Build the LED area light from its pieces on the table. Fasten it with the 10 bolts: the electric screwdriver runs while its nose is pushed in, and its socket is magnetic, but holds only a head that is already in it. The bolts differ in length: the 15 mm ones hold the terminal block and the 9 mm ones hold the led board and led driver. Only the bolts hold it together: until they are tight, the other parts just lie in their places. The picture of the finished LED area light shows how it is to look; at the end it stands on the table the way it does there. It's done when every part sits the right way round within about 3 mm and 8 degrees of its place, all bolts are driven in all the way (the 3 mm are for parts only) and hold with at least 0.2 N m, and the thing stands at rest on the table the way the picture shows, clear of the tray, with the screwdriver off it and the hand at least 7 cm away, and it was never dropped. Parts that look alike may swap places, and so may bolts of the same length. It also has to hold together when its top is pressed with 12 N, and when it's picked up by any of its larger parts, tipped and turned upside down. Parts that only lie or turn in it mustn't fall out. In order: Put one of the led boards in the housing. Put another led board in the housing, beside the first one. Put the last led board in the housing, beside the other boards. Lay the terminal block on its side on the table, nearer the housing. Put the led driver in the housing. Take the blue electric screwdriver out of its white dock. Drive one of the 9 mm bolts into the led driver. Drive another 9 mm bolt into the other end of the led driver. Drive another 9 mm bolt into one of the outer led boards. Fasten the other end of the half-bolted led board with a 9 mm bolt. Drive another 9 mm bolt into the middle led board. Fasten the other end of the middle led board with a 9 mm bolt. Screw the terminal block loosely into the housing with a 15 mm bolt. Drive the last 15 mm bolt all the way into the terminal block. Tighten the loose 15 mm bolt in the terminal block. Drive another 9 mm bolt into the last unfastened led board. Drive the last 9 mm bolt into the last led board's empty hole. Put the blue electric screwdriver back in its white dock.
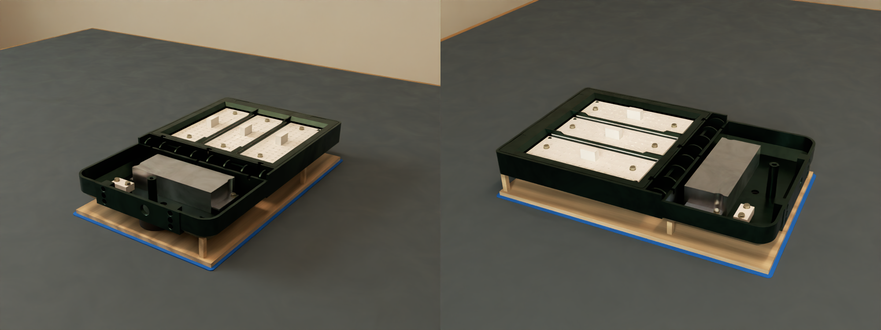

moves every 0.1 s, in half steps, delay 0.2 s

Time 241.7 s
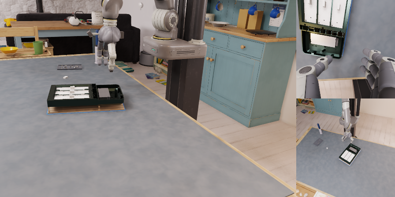C522 R458583571493600495463502593084t500450677i530557679m500557679r470557679e507446630

R453466565498490507500t500514497i500486498m500486498r500486498
R431466554499490509500t500516497i500485499m500485499r500485499
R421468549497490511500t500514497i500486499m500486499r500486499
R421470555497492509500t500512498i500488499m500488499r500488499
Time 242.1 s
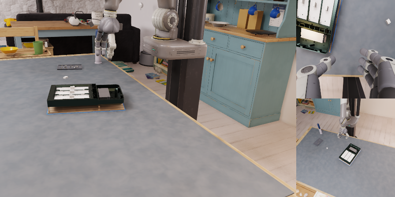C522 R450576587488599492455502589060t500462675i530545678m500546677r470545678e514444639

R425474563495492510500t500506500
R431476567495492512500t500491503i500500501m500500501r500500501
R436476572495494512500i500502501m500502501r500502501
R444478578495494510500
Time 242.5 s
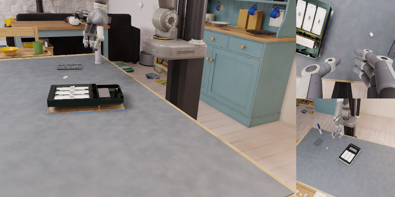C522 R432569600481597487449502586035t500474673i530532677m500532676r470532677e515444642

R450480584495494510500
R455480587495496510500
R462480589495496510500
R473482590495496510500
